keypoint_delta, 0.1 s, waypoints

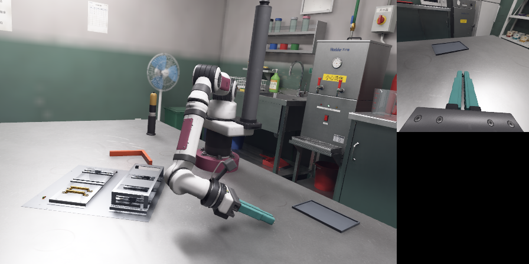R 208 355 684, 92 37 9, 10 1 -100, 4. Camera 376, 2 22 98, 100 -10 0

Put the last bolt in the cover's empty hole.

R489485500500502496500501505
